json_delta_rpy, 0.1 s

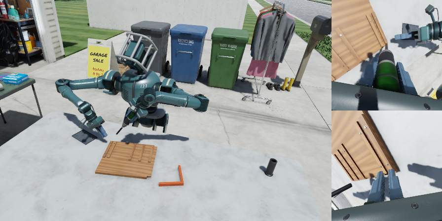R 387 -105 76, 3 57 -82, -15 -81 -57, 10. L 388 76 243, 0 -57 -82, -47 -72 50, 35. Base. Camera 1360 533 930, -83 -21 -51, -27 96 4

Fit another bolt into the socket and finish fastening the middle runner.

{"right": {"position": {"x": -1.0, "y": -15.5, "z": 1.2}, "rotation": {"roll": -0.8, "pitch": 4.2, "yaw": -6.6}}, "left": {"grip": 0.00}}
